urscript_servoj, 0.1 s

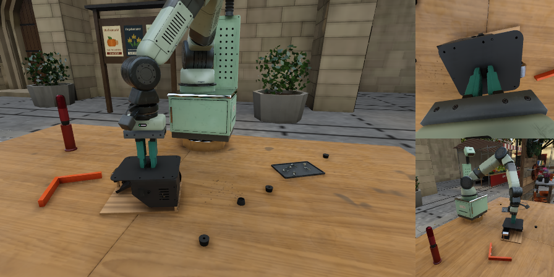R joints -28 53 -38 110 51 38 121, 451 -40 109, -3 -2 -100, 27 -96 1, 16. Camera 934 229 353, -92 -21 -32, -22 97 0
servoj([-0.4846, 0.9261, -0.6613, 1.9124, 0.8928, 0.6617, 2.1199])
rq_move(210)

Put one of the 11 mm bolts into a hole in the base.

servoj([-0.4894, 0.9186, -0.6684, 1.9140, 0.8860, 0.6685, 2.1248])
rq_move(102)
